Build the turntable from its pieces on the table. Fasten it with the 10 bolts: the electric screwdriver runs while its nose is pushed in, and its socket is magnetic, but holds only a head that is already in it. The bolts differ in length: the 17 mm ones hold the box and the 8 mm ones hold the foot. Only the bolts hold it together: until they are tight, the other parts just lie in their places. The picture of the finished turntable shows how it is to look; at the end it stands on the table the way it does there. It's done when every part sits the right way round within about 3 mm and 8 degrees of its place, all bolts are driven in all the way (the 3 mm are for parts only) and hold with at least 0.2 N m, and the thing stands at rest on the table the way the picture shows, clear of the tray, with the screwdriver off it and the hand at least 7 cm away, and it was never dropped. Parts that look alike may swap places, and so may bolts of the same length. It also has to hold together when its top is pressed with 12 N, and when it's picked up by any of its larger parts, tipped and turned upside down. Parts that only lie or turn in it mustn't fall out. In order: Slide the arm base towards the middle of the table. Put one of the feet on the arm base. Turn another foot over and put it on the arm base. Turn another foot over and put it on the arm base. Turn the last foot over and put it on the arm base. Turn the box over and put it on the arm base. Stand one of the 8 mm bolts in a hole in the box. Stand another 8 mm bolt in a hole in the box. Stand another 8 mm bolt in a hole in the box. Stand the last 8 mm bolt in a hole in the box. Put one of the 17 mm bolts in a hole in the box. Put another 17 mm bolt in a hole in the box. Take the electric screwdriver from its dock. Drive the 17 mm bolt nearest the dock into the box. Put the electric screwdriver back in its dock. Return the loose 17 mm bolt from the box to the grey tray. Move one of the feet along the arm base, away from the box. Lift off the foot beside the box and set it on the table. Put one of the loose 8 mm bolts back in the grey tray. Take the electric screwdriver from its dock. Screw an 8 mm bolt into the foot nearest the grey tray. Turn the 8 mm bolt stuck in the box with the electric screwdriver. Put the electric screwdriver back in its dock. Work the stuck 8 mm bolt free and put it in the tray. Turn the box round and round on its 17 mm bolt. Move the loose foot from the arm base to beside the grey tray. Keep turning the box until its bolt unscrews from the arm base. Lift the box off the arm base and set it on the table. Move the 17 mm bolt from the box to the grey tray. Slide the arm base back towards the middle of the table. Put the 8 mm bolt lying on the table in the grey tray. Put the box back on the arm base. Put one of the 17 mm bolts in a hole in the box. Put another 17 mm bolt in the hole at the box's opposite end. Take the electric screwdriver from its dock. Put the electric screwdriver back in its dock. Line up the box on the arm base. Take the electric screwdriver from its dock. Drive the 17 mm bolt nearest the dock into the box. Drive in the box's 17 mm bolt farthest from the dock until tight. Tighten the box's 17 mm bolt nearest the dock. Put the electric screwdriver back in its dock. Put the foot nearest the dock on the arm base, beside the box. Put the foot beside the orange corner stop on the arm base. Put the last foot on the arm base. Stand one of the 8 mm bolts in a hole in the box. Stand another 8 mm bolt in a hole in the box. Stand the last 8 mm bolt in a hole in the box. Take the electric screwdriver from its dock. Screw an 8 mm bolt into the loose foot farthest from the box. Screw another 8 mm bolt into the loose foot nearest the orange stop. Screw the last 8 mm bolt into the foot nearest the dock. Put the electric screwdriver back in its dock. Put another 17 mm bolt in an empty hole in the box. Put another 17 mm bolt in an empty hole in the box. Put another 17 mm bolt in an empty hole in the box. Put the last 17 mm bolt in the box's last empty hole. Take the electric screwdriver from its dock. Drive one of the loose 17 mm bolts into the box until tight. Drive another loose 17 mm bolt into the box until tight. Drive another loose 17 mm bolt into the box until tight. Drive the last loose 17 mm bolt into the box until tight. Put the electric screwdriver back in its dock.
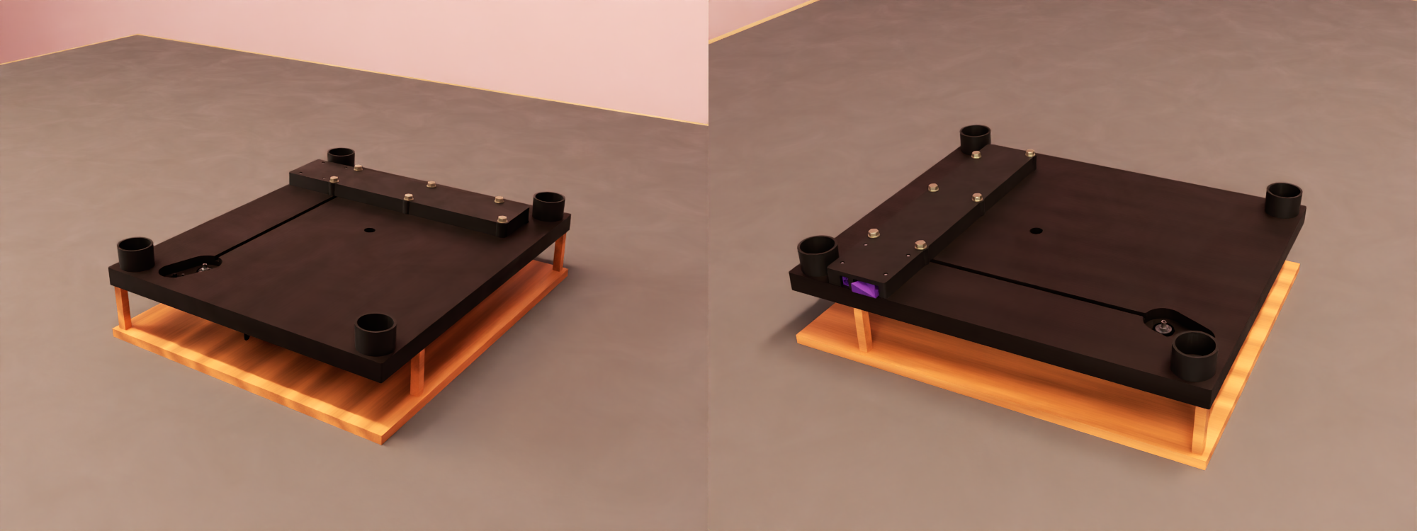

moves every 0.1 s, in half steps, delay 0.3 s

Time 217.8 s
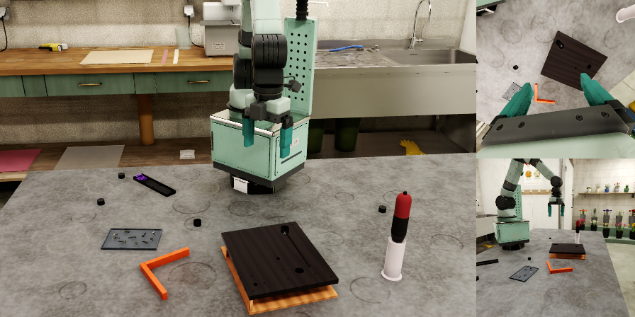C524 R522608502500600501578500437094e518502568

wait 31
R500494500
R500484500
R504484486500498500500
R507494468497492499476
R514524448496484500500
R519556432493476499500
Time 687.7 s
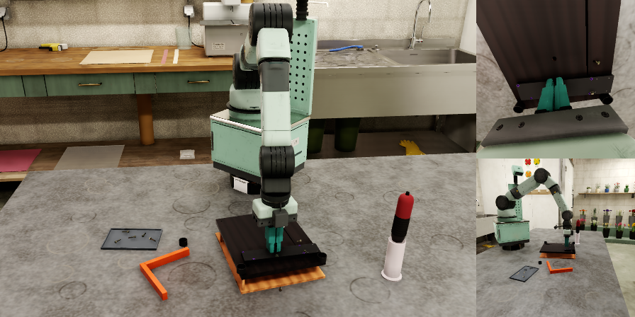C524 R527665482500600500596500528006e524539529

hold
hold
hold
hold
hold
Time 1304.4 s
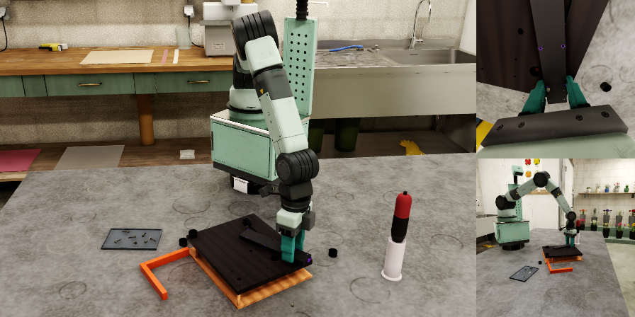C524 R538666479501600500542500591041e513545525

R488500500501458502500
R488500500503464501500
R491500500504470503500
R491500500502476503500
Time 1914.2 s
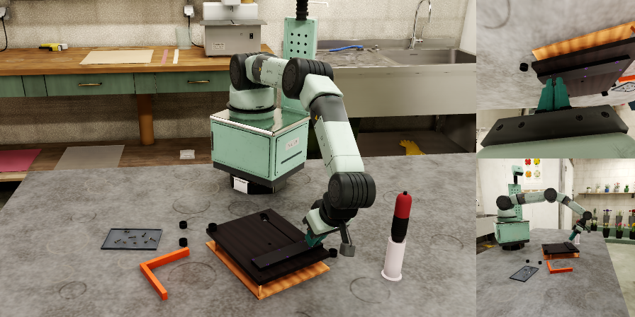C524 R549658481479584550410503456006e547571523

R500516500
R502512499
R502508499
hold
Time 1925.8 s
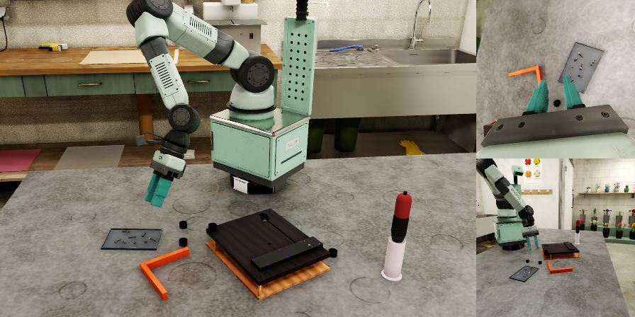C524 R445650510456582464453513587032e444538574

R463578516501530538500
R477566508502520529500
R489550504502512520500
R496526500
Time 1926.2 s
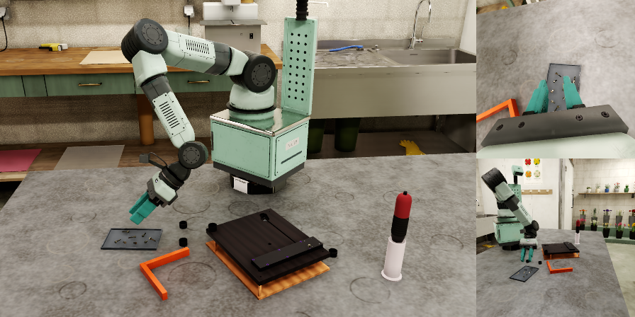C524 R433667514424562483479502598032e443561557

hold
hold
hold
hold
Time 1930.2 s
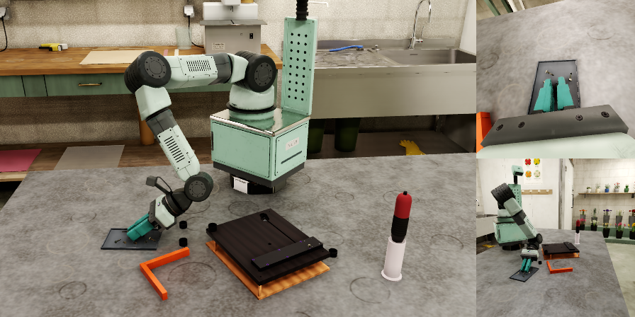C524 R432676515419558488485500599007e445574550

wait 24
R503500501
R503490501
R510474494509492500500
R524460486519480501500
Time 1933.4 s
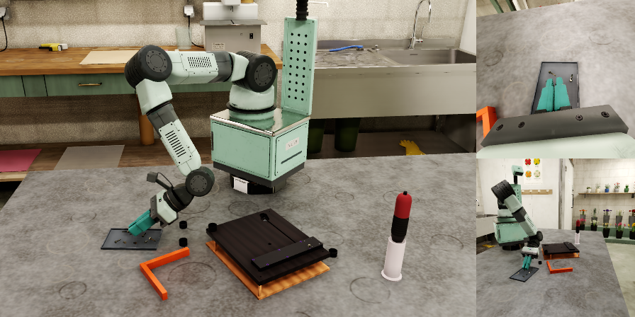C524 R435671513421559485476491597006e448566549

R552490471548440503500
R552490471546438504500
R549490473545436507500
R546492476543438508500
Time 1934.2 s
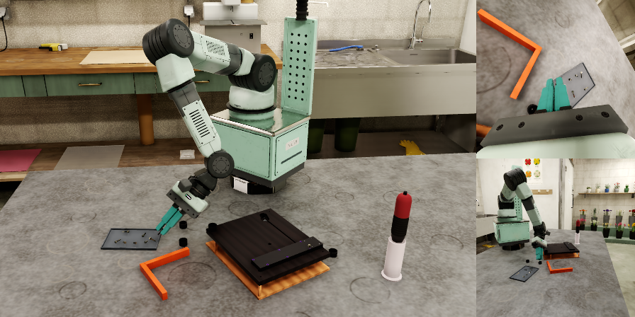C524 R457665501438571467422442522006e465549540

R540494482535434513500
R540492482534432515500
R541492484532430516500
R541494484530430517500
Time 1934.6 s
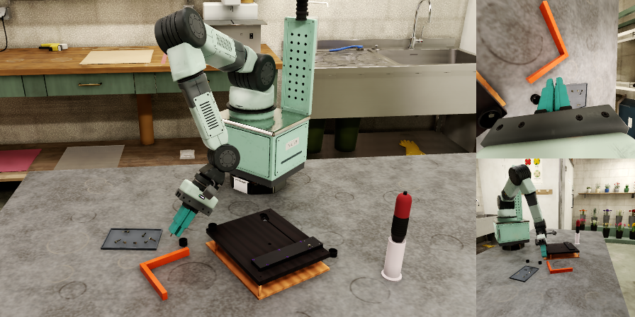C524 R467664497451577460432437462006e473543538

R539494483528430517500
R538494481526428518500
R538494481525428520500
R539492483522428519500
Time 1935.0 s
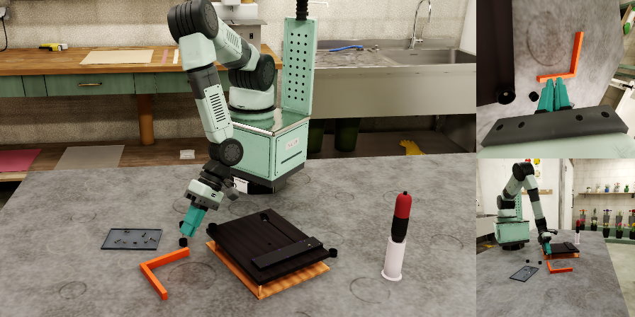C524 R474663494461580455463442427006e481537538

R539492483521428520500
R539492483518428520500
R539492483516428521500
R538492481516426521500
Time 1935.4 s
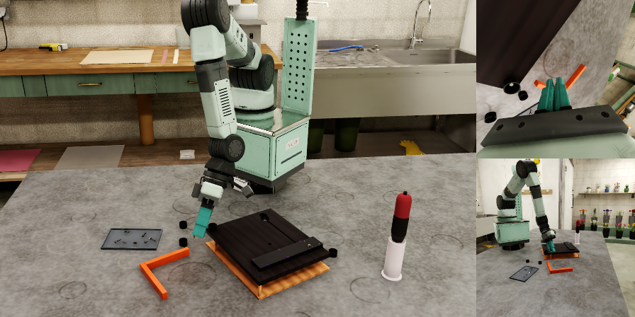C524 R482661491474584452514454412006e488533537

R538492478512426521500
R538492478509426520500
R541494479507426521500
R543492478507424521500
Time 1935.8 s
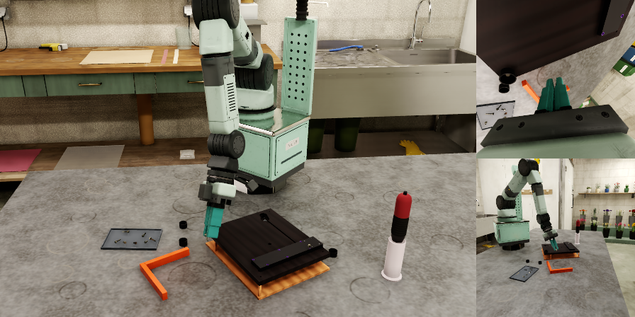C524 R491659486488587452568471432006e494530537

R546492476505424520500
R548490475502426520500
R553490472499426519500
R559488467499426519500
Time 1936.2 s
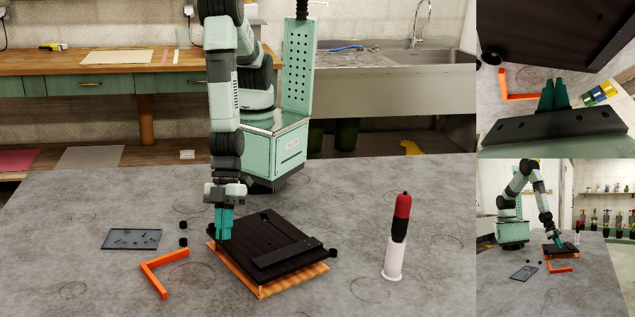C524 R499658482500588453595485471006e495530537

R550500470497440515500
R539514476497458511500
R523516487498478505500
R510508494
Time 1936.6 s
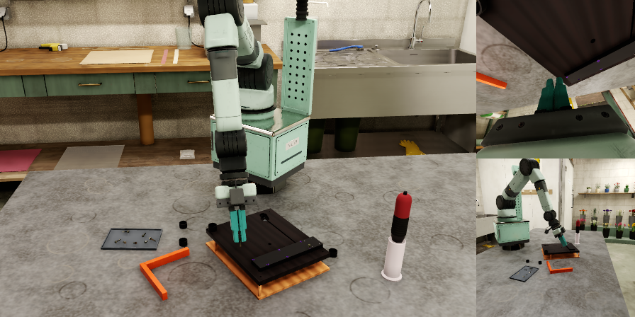C524 R511656475513589456596500528006e495531536

R502502499500498500500
hold
hold
hold
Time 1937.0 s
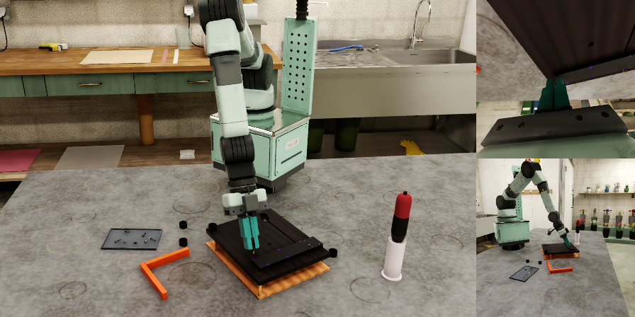C524 R514659474515589457593502537006e495533535

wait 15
R499506498
R499516498499500503500
R499520498499502503500
R500516500
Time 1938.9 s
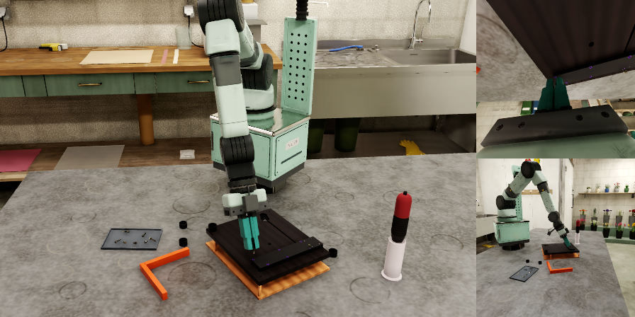C524 R514659474515589457593502537006e495534534

R500512500
R500508500
hold
hold
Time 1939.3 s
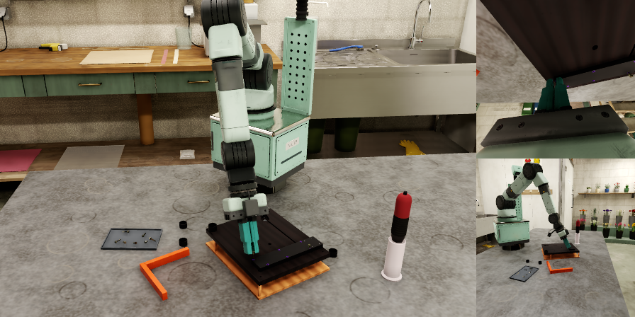C524 R513662473514589457593503536006e497536532

hold
hold
hold
hold
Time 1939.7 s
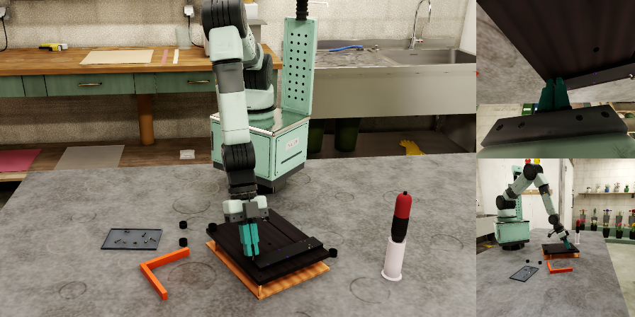C524 R514663473514589457593503536006e497536532

hold
hold
hold
hold
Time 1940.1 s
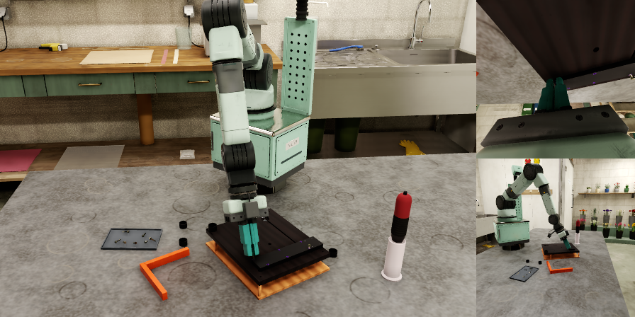C524 R514663473514589457593503536006e497536532

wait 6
R500498500
R500498500502498499500
R500498500504498500500
R500502500
hold
R500504500
R500504500
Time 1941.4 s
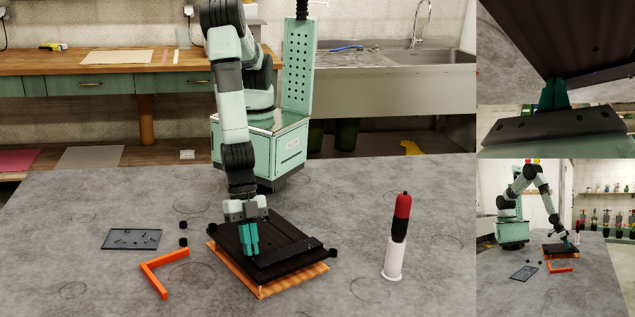C524 R514663474514590459593502537006e496536532

hold
hold
hold
hold
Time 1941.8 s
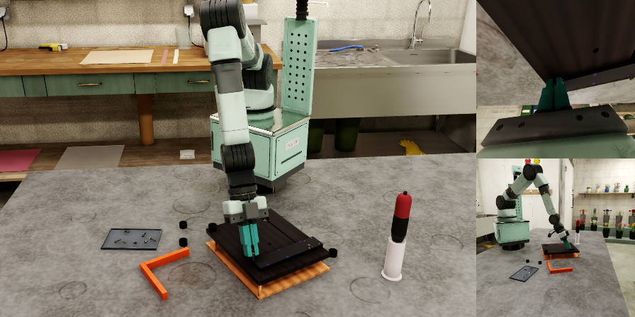C524 R514663474515590458593502537006e496537532

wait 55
R500502500
R500506500
R500508500
R500508500
R500506500
R500504500
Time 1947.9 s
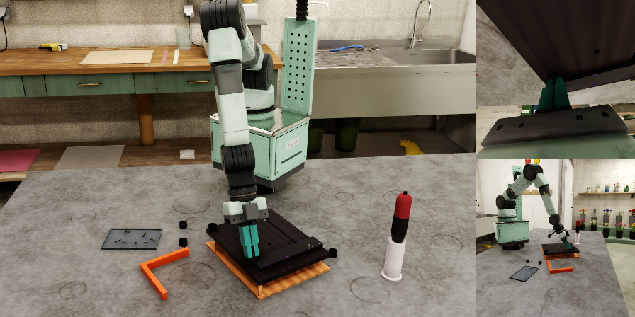C524 R514664474515590458593502537006e497538532

R500502500
hold
R500500500500500500515
R500500500500500500505
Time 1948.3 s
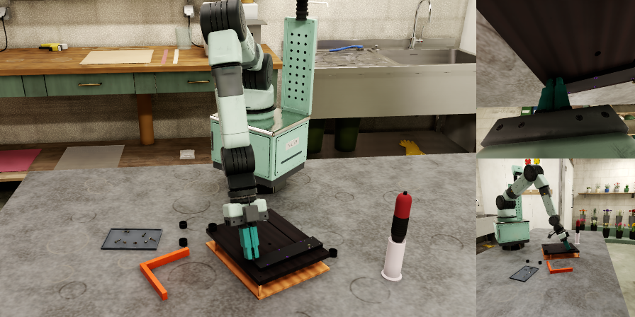C524 R514665474515590458593502537006e497538531

hold
hold
hold
hold
hold
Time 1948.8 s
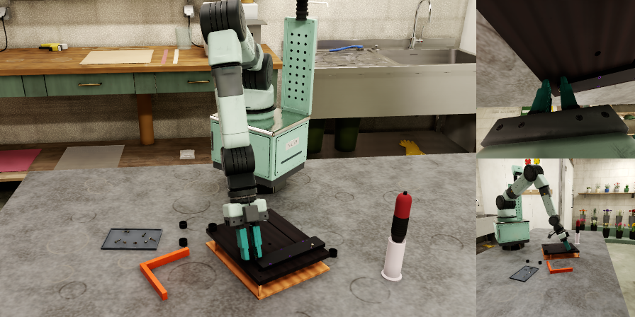C524 R514665474515590458593502537012e497538531

hold
R500498500
R500494500
R500488500
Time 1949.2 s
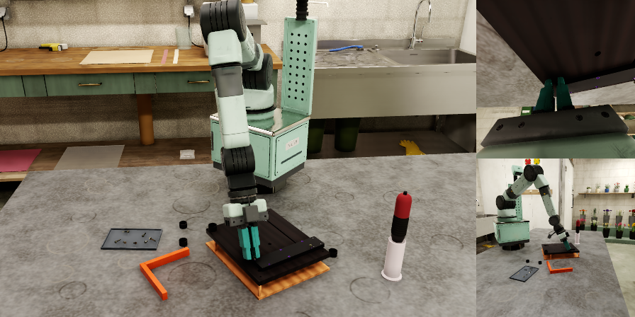C524 R514665474515590458593502537011e497538531

R500482500
R500480500
R500478500
R506470499499498503500
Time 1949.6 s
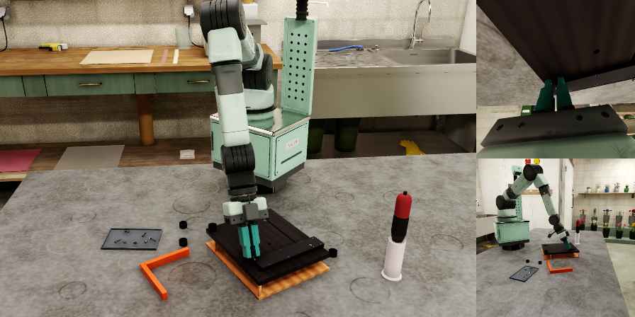C524 R514662474514590458593502537011e496537532

R519458501498496505500
R541450500495492512540
R565448498492488518540
R586452498490482524540
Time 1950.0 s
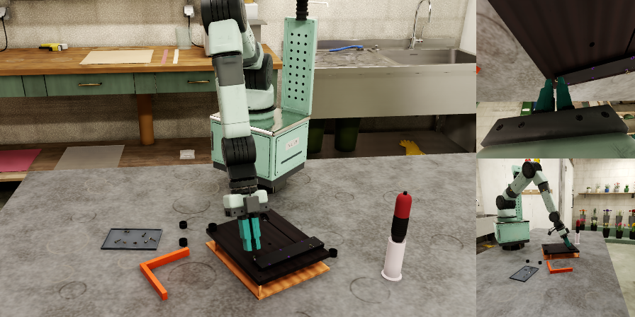C524 R516655474513590458592505539011e499531535

R593452498492478527540
R591454499496476530533
R597452501502474531500
R595452502505472529500
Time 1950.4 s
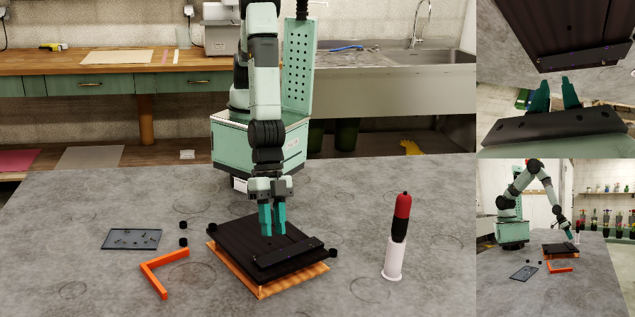C524 R533645473504589454583523550049e525523540

R599452501511470528500
R597456501516468525500
R598456502521466520500
R599456504527466515500
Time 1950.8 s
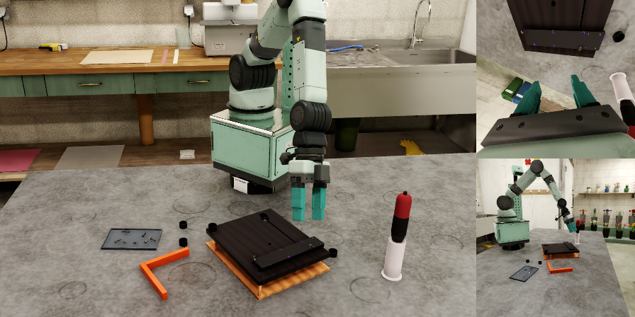C524 R550637474495590457568534565060e546520550

R600456503531466510500
R599458504533468506500
R601456508533468502500
R599454509533472497500
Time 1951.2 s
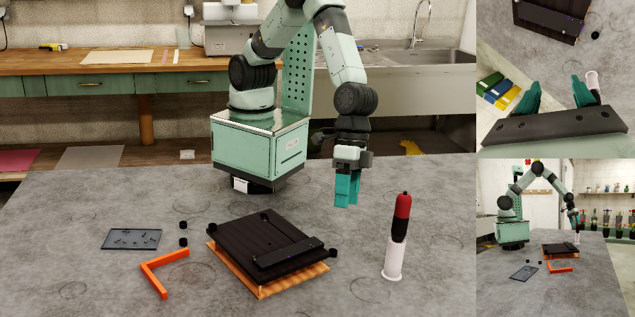C524 R571627474493596472546528585060e548522550

R590458509529476495500
R576474508522482494500
R556494505514490497500
R533508502508494498500
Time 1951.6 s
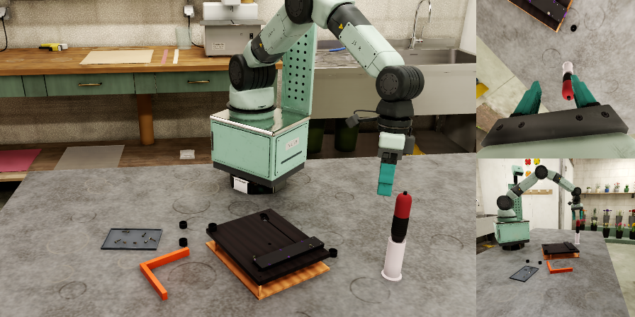C524 R591618476497600494527507596060e550530543

R516506500503498498500
R502502499
hold
hold
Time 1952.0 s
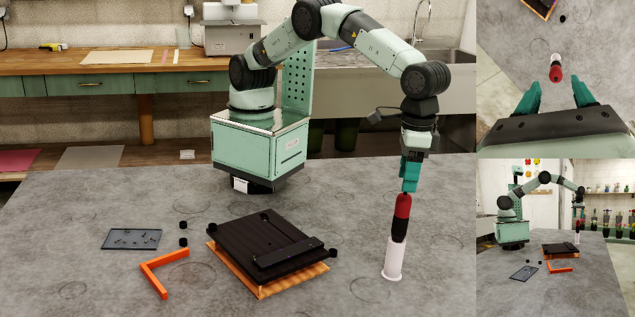C524 R599618476499600501522499598060e554536540

R500500500
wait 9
R500516500500500500494
R500544500
R500566500
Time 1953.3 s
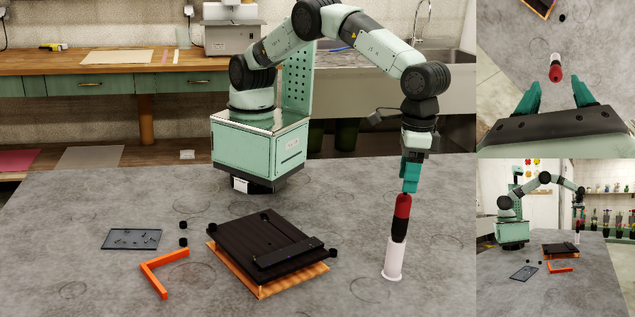C524 R599618476500600501522499598060e553536540

R497572499
R497566499
R498560501e512524493
R501552502
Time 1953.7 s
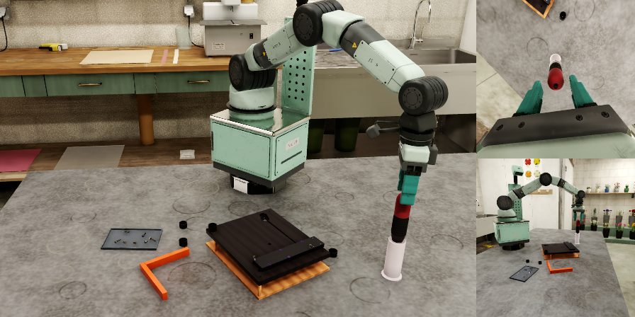C524 R599629476500600501522499598054e555541538

R501544502
R499532498
R500518500
R500508500
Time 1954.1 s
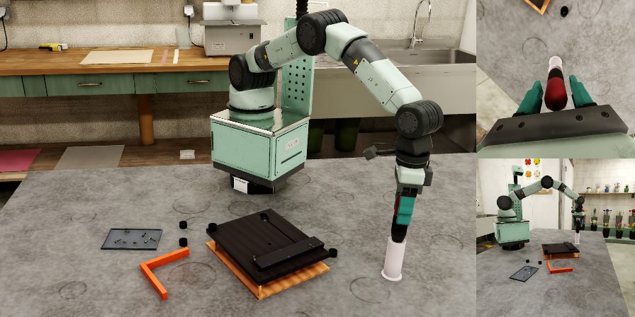C524 R599640476500600501522499598054e557545536

hold
hold
R500498500500500500460
R500498500500500500460
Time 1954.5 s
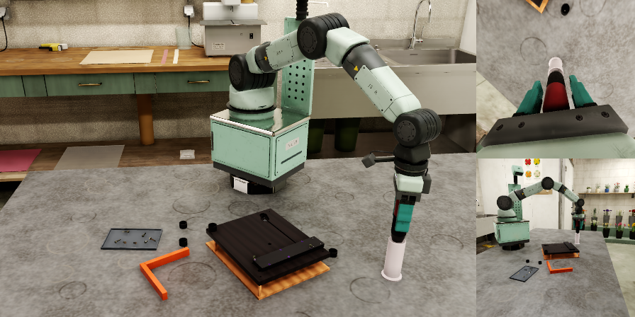C524 R599643476500600501522499598054e557547535

R500500500500500500460
R500500500500500500460
R499500498500500500490
R499500498500500500490
R499500498500500500490
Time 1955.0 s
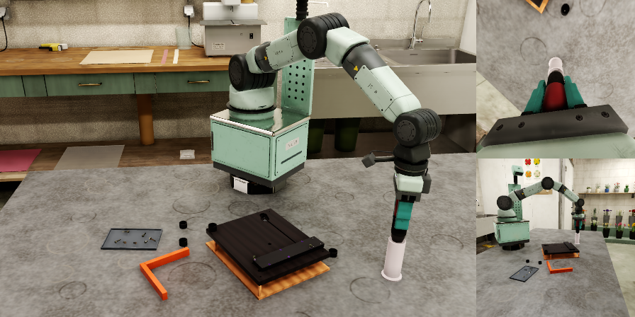C524 R599643477500600501522499598034e557546535

R500494500
R500486500
R500468500
R502448499
R502432499
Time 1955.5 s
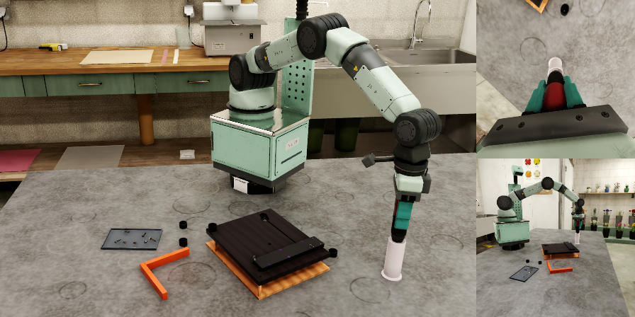C524 R598641477499600501522499598034e557546536

R500422500
R500416500
R500414500
R500424500
